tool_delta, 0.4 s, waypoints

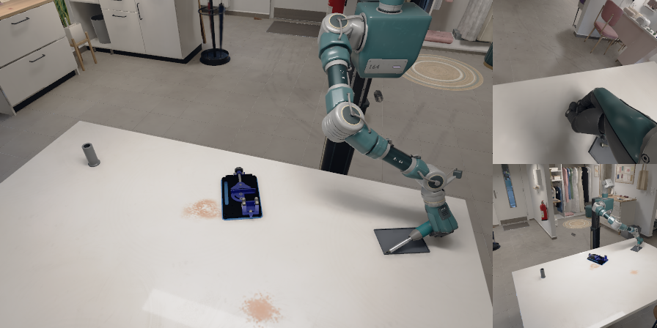R 636 881 651, 11 97 20, 40 14 -90, 0, tips 35 65 102, 20 40 66, 5 37 68, -9 30 68, -20 28 68. Base. Camera 886, 0 66 75, 100 0 0

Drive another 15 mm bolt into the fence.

R498496501505500499500t499503498i500506489m499506487r498512480l498511477 B500500500
